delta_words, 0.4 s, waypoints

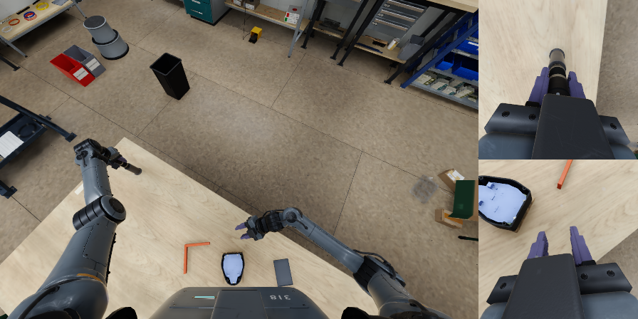R 8 865 -48, -68 69 -23, -53 -25 81, 40. L -642 810 298, -7 99 8, 74 0 68, 31. Base. Head 0 69. Camera 969, 0 93 36, 100 0 0

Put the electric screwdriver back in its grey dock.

R right 0 L down 1 tipaway 0 close 31
